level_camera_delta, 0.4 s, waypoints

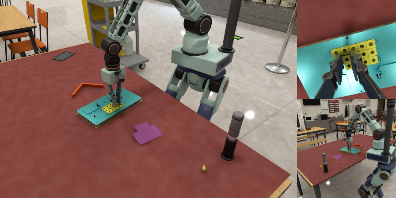R -161 625 904, 0 100 0, -67 0 -74, 18. Base. Camera 671, 0 56 83, 100 1 0

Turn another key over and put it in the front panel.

R500500501500500500515 B500500500
